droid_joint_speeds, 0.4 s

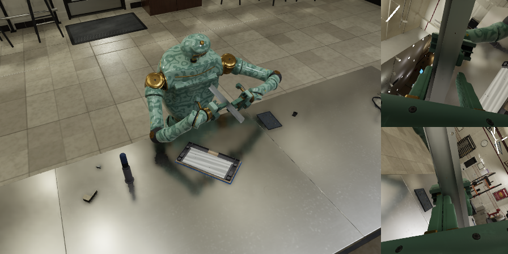R joints 72 18 -31 102 141 -89 -83, 489 19 266, -31 94 -14, 29 23 93, 0. L joints 80 58 -62 129 143 -7 51, 512 50 264, 32 -94 14, -29 -24 -93, 42. Torso joints 150. Base. Camera 1470 -598 1192, -67 29 -68, 42 91 -2

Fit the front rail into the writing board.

[0.00, 0.00, 0.00, 0.00, 0.00, 0.00, 0.00, 1.00, -0.09, 0.04, 0.10, 0.01, 0.03, -0.06, 0.00, 0.61, 0.000, 0.000, 0.000, 0.000]
